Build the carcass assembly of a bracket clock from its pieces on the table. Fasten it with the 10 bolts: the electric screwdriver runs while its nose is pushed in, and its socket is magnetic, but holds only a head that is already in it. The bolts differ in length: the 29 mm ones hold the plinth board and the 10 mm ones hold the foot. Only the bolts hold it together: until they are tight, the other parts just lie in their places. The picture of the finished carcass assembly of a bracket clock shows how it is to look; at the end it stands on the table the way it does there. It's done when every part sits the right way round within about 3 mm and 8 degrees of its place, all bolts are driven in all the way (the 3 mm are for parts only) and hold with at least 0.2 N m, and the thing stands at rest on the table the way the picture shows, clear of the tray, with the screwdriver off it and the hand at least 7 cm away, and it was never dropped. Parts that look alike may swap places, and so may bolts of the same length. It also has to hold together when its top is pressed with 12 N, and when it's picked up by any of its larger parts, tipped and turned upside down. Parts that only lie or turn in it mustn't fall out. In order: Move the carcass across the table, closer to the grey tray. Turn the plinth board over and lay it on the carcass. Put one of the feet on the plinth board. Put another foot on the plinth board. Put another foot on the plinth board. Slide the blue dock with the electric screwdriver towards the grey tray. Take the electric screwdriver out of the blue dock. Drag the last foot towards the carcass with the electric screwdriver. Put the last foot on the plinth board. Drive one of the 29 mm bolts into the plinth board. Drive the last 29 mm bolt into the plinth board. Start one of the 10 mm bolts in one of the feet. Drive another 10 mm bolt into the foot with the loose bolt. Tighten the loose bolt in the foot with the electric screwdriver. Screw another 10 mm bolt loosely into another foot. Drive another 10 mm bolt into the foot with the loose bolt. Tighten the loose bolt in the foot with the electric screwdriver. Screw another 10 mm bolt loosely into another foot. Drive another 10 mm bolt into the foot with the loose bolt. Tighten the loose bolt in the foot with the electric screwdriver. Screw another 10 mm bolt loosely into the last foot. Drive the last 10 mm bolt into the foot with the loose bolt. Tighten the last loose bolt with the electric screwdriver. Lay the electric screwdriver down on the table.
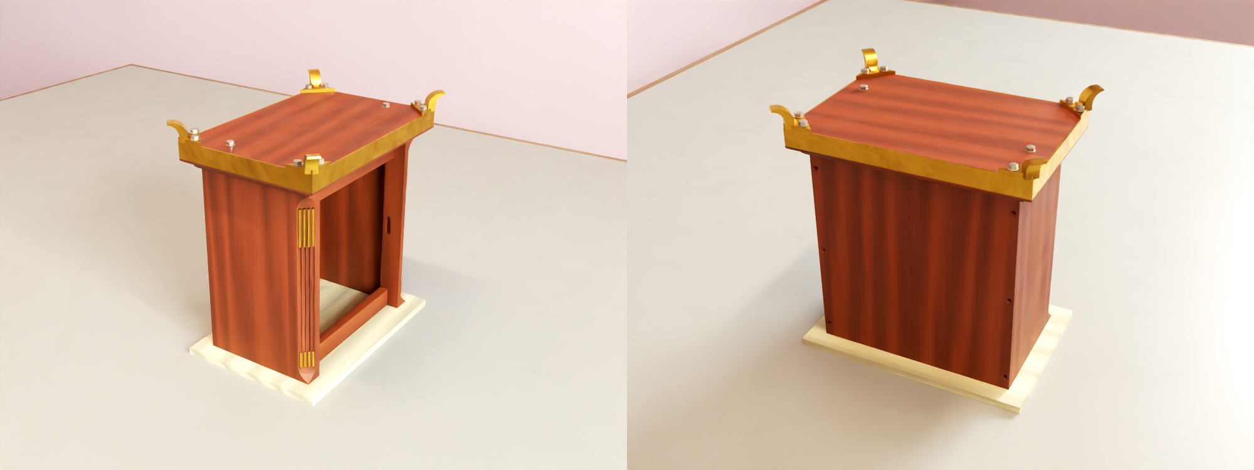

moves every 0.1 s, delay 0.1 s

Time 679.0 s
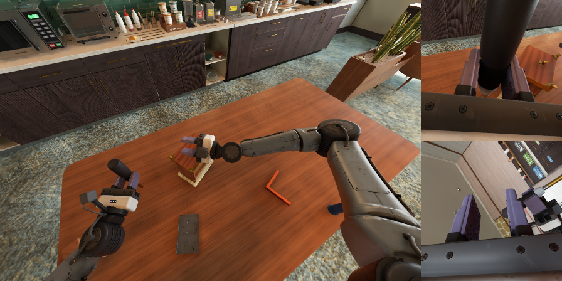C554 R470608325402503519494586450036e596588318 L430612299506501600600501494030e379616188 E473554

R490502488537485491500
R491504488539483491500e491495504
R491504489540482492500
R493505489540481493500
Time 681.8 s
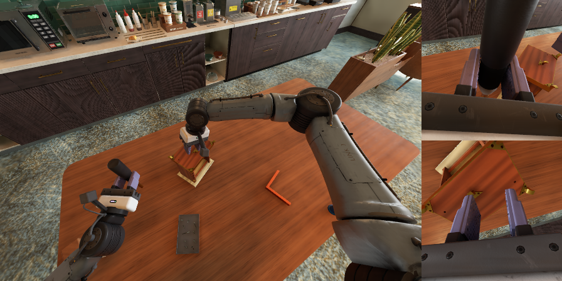C554 R480622330482598489418479446036e569566325 L430612299506501600600501494030e379616188 E473554

R507495509507484493500e495497500
R506495507505485494500
R505496506504487495500
R504496506504490496500
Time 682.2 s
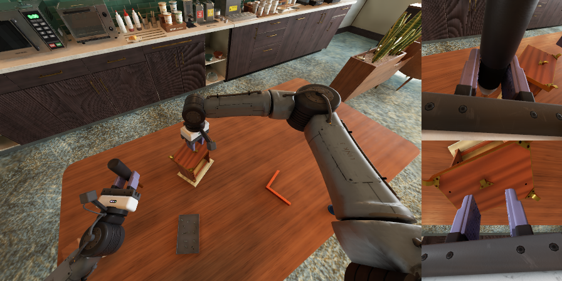C554 R483619334494600496433493426036e567564325 L430612299506501600600501494030e379616188 E473554

R504497505503492496500
R503497504502494497500
R502498503501496498500
hold
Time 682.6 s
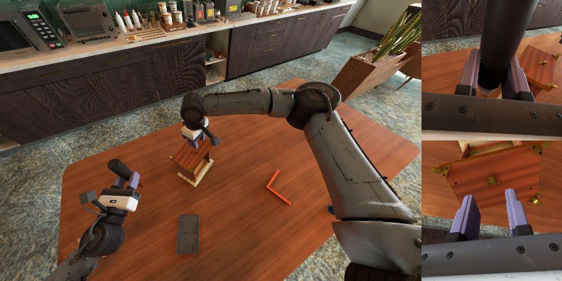C554 R484618336499600500443499418036e565562325 L430612299506501600600501494030e379616188 E473554

hold
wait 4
R500503500500500500484
R500513500
R500523500
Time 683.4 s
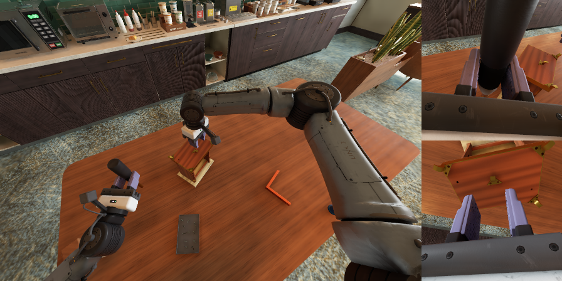C554 R485618336500600500444500417036e565562325 L430612299506501600600501494030e379616188 E473554

R499528500
R499528500
R500523500
R501517500
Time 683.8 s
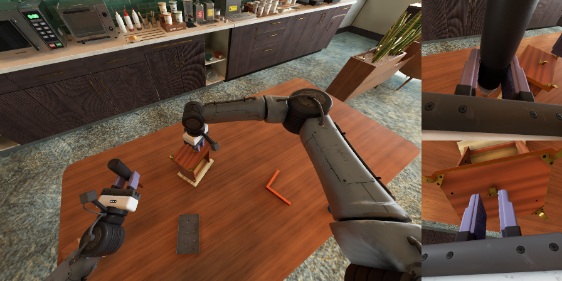C554 R484629336500600500444500417020e564568325 L430612299505501600600501494030e379616188 E473554

R500508500
hold
R500500501
hold
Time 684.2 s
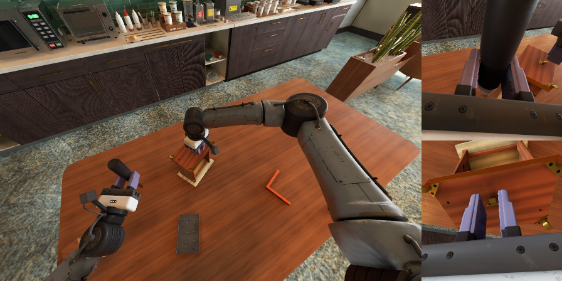C554 R484633336500600500444500417020e564571325 L430612299506501600600501494030e379616188 E473554

hold
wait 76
R500503500501500500503
R499509500
R499513500
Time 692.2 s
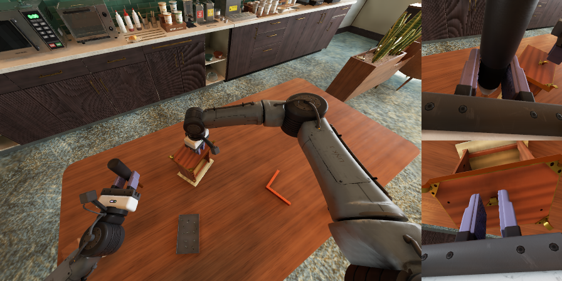C554 R485634336500600501444501417020e564571325 L430612299506501600600501494030e379616188 E473554

R499511500
R500508500500500500495
R500507501
R499506500
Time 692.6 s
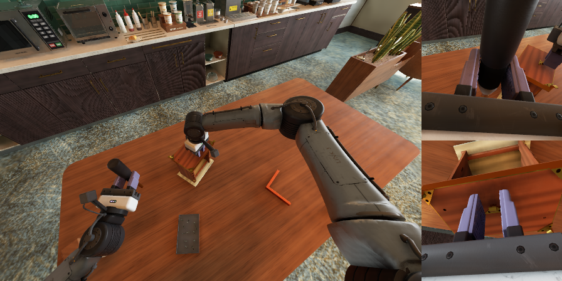C554 R484638336500600501444501417023e564573325 L430612299506501600600501494030e379616188 E473554

R499503500500500500506
hold
R500500500500500500496
hold
R500500500
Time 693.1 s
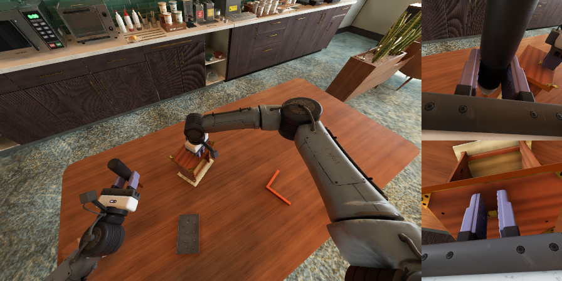C554 R484640336500600501444501417018e563574325 L430612299506501600600501494030e379616188 E473554

hold
hold
hold
R500500500500500500496
R500500500500500500496
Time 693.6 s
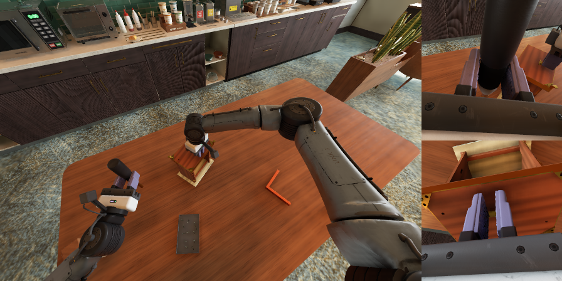C554 R484640336500600501444501417011e563574325 L430612299506501600600501494030e379616188 E473554

R500500500500500500497
hold
hold
R500500500500500500497
hold
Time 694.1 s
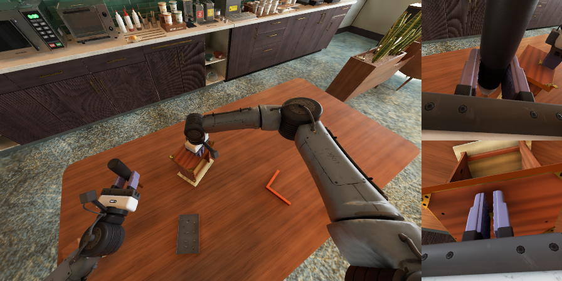C554 R484640336500600501444501417009e563574325 L430612299506501600600501494030e379616188 E473554

hold
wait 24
R499495501500502500500
R499486502500506500500
R498482505500514500500
